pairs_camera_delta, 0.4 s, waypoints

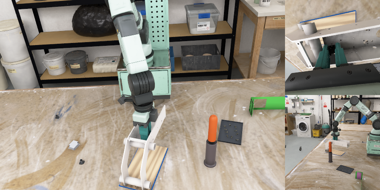R 13 147 1007, 8 84 54, 34 -53 78, 19. Camera 1579, -8 -84 -54

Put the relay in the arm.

position x=+1 y=+7 z=+3 rotation rx=+0.0 ry=+0.5 rz=+0.3 grip=-19
